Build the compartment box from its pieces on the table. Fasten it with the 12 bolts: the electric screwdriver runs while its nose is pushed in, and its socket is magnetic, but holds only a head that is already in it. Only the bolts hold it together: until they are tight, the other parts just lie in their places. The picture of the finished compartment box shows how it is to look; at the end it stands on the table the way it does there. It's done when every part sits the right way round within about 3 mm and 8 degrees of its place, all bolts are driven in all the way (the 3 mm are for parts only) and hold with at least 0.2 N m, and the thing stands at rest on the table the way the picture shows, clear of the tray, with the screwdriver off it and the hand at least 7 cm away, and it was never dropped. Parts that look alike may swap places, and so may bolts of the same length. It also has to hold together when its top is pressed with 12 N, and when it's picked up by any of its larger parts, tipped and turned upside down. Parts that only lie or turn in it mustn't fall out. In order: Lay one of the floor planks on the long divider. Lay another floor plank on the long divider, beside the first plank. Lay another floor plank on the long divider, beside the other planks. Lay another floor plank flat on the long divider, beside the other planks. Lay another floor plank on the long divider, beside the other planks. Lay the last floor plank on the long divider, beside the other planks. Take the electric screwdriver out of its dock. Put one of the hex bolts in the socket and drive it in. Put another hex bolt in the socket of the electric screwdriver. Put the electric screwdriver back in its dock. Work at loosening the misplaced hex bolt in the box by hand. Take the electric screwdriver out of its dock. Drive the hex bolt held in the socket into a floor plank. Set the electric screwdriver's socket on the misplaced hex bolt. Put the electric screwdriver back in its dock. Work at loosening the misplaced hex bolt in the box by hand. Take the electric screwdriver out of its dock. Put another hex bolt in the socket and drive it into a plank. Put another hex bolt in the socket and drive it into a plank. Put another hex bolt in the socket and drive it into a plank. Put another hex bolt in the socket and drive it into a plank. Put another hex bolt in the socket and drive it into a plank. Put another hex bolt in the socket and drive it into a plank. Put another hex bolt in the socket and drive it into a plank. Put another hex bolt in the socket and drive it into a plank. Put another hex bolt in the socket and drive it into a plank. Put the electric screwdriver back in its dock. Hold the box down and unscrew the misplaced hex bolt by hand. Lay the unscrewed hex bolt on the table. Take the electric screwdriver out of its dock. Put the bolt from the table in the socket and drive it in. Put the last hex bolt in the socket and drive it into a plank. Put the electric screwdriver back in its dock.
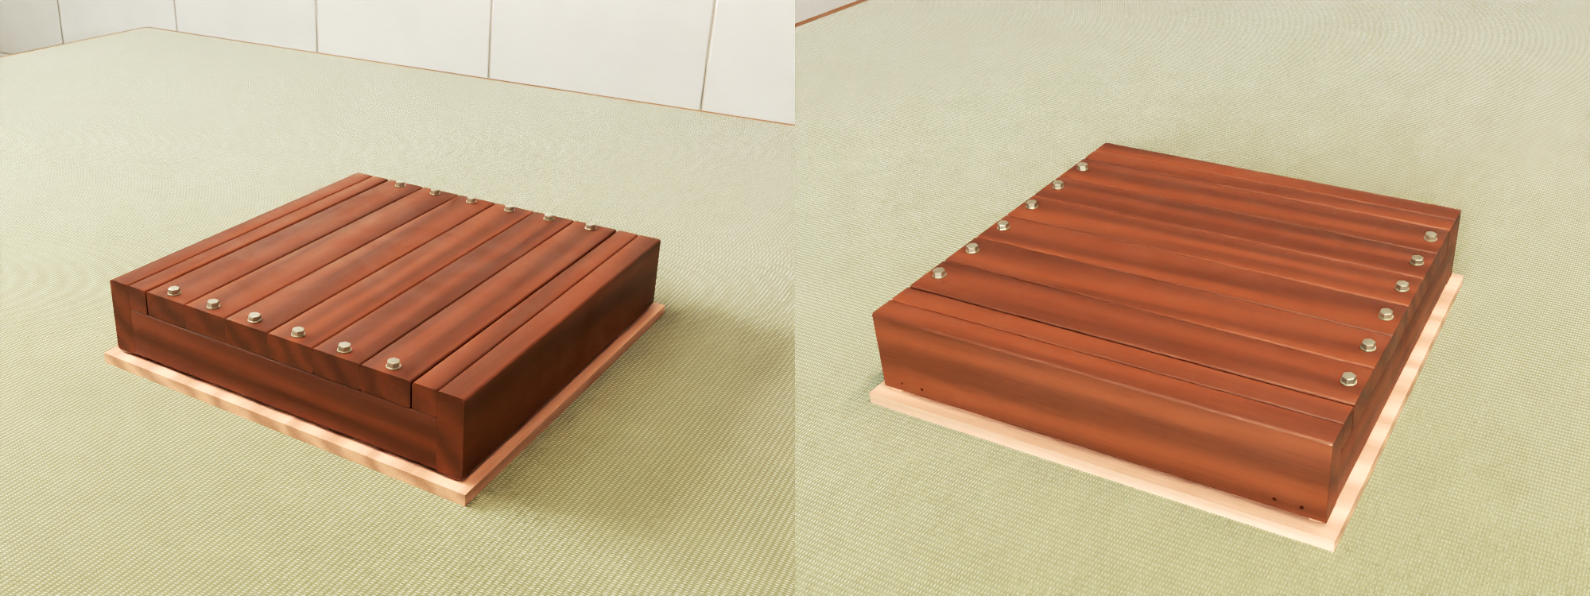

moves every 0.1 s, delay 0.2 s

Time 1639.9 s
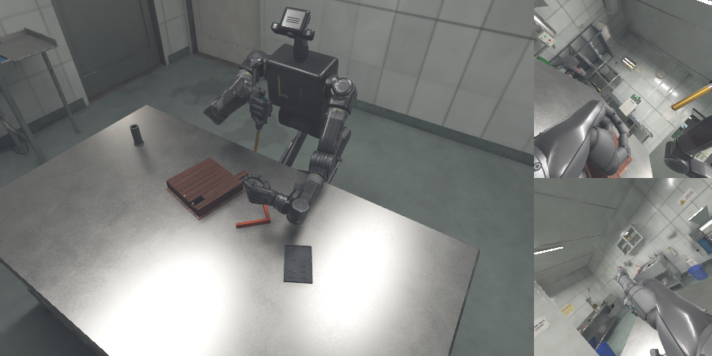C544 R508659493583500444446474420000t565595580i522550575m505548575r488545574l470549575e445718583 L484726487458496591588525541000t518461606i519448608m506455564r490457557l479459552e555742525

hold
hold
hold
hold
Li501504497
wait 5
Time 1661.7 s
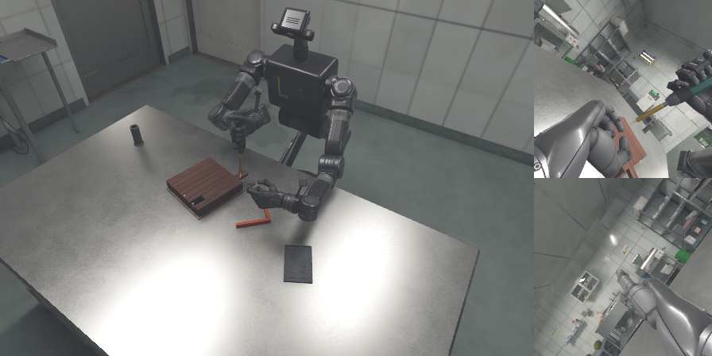C544 R481678481532484407406487469000t565595580i522550575m505547574r488545574l470549575e447727585 L489730481448509585585509551001t517465606i518441608m507457571r490460565l479460557e566744522

R465512496504497499500 L514504489497488485500
R465511495504497499500 L514503489497489485500
R464512496504497499500e482494513 L513504488497489485500
R464511497504497499500 L513504488497488485500
R465512497504497499500 L513504489496488485500
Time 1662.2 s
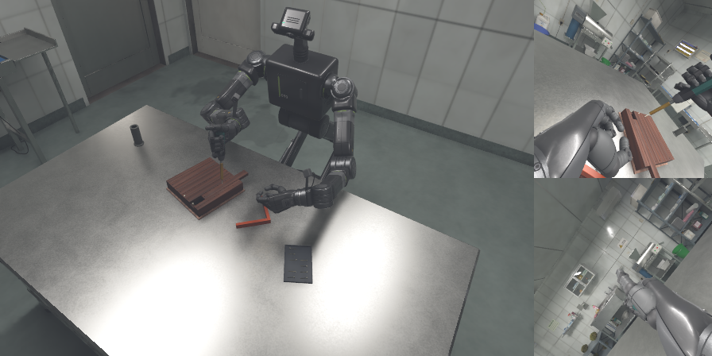C544 R463685477537490408407491464000t565595580i522550575m505547574r488545574l470549575e438727593 L496733474436528572573490568002t517466607i518441608m507457574r490460566l479461560e578744522

R466512496504498499500 L513503489496488484500
R467511497504498499500e486489509 L512503488497489485500
R468511497504498500500 L512503488497488485500
R470512498504498500500 L511504489497488485500
R474513498504498500500 L510503490497489485500
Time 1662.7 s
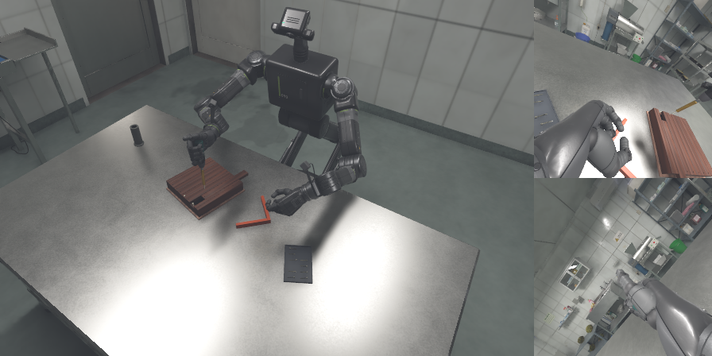C544 R446693475541495409409495459000t565595580i522550575m505547574r488545574l470549575e430724598 L503736466434550556552477582002t517466607i518441608m507457574r490460566l479461560e586741520

R477513498503498499500 L511503489497489484500
R482512498 L511504489496489484500
R489512499502499500500 L511504488496488485500
R494510500 L510504488497488485500
R496508500 L510503489497488485500
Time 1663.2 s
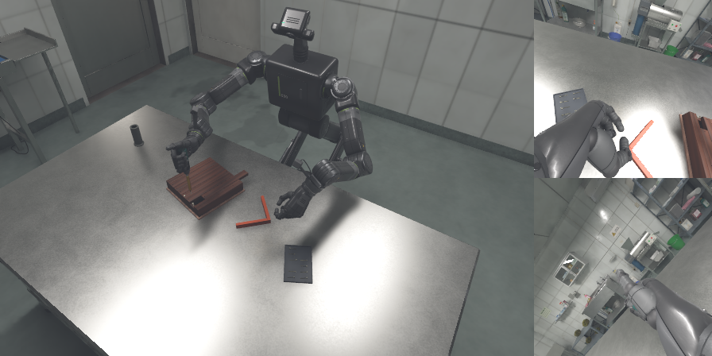C544 R433700472544498410410498456000t565595580i522550575m505547574r488545574l470549575e426721601 L509740459440570540526471592002t517466607i518441608m507457574r490460566l479461560e590736517

R498507501e501501499 L511503489497489485500
R500505501 L511503488496489484500
L510504488496488484500
R501500502 L509504488497488485500
R500499502 L509504488497488485500
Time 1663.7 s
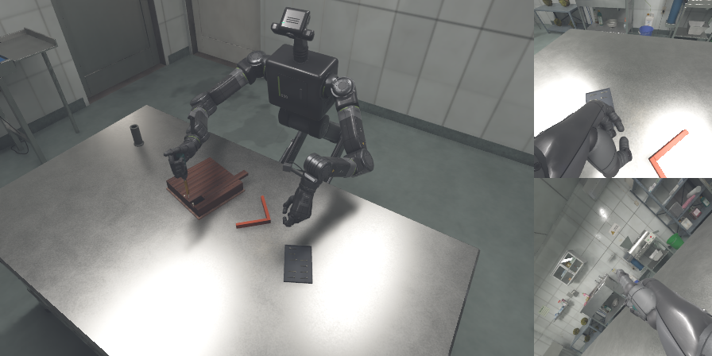C544 R431705472544499410410499456000t565595580i522550575m505547574r488545574l470549575e427722602 L515743452455586524499472596002t517466607i518441608m507457574r490460566l479461560e588730513

L509504488497489485500
L510505488496489484500
L510505488496488484500
L509507489497489485500
L509509490497490487500
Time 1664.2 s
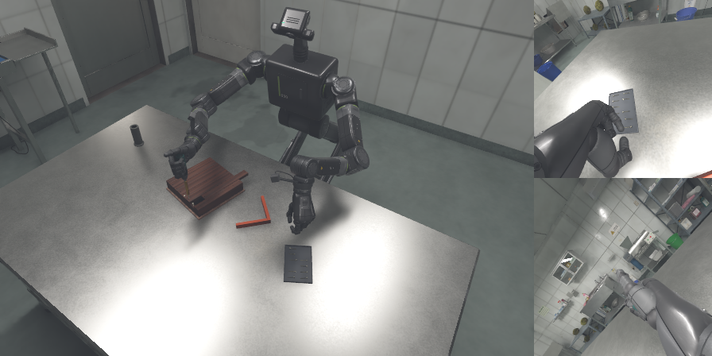C544 R431706472544499410410499456000t565595580i522550575m505547574r488545574l470549575e427722602 L521746445473595513475480595002t517466607i518441608m507457574r490460566l479461560e581725510

L507515492498492490500
L506520495498494493500
L504523498499497495500
L502523499499498497500
L501519500
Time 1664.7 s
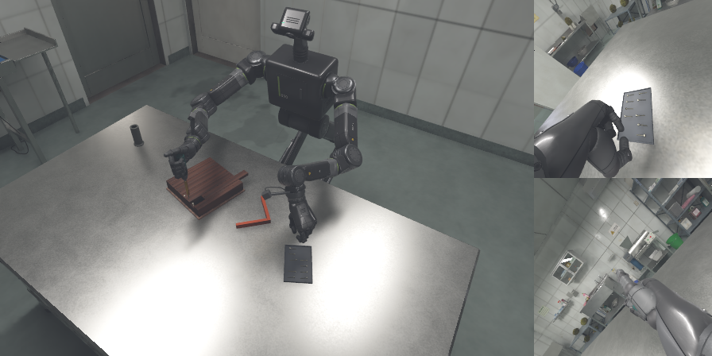C544 R431706472544499410410499456000t565595580i522550575m505547574r488545574l470549575e427722602 L526753439495600506454492589002t517466607i518441608m507457574r490460566l479461560e574723510

L500515502
L500508502
hold
hold
hold
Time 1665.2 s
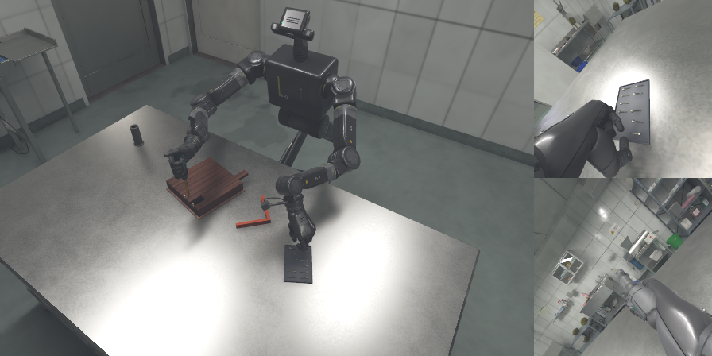C544 R431706472544500410410499456000t565595580i522550575m505547574r488545574l470549575e427722602 L527763439498600505453494588002t517466607i518441608m507457574r490460566l479461560e573727511

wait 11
Ri500499497
hold
hold
hold
hold
